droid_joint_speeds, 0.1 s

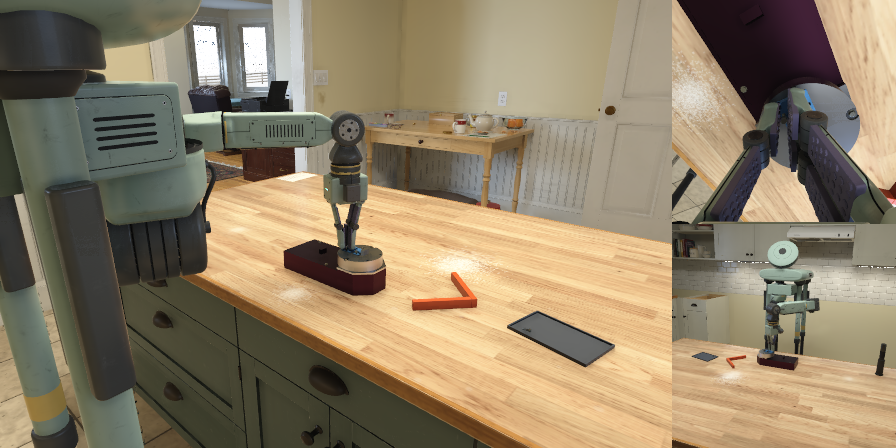R joints -67 101 89 102 79 89 -99, 711 131 861, 0 0 -100, 90 -45 0, 6. Torso joints 619. Base. Camera 0 -513 1222, 69 65 -32, 69 -73 -1

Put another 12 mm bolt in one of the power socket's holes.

[0.00, 0.00, 0.00, 0.00, 0.00, 0.00, 0.00, 1.00, 0.000, 0.000, 0.000, 0.00]
